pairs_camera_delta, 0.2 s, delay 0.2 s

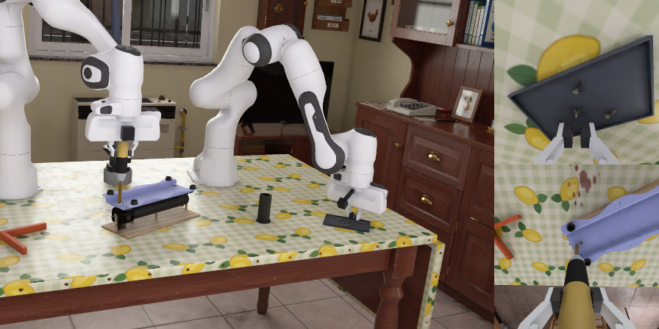R -345 -35 1714, -11 96 27, 89 -3 45, 31. L 348 165 2020, -7 95 30, -80 -24 55, 9. Camera 699, 9 -96 -27

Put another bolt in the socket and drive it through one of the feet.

R: position x=+0 y=+5 z=+2 rotation rx=-0.2 ry=+0.2 rz=-0.7 grip=-31 | L: position x=-1 y=+5 z=+2 rotation rx=-0.1 ry=+1.4 rz=+0.4 grip=+1
